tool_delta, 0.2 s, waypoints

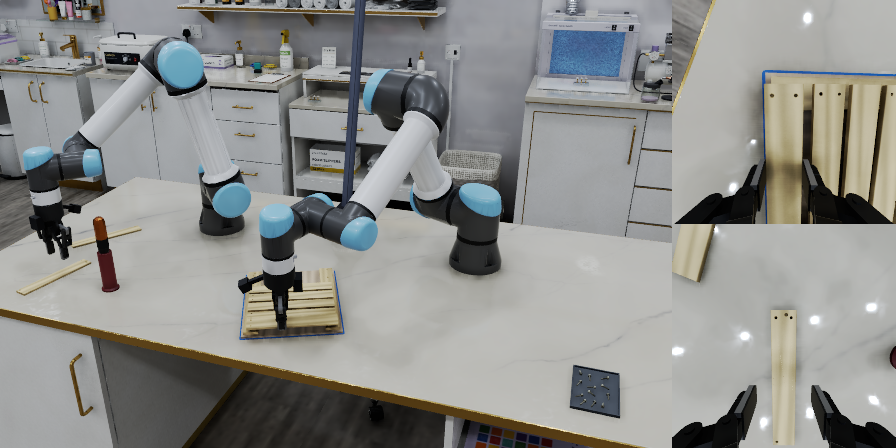R -811 824 1685, 0 100 0, 84 0 -54, 57. L -146 854 1363, -1 99 14, -7 -14 99, 36. Camera 905, -1 41 91, 100 2 0

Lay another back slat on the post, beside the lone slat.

R500500500 L501501504499500500494
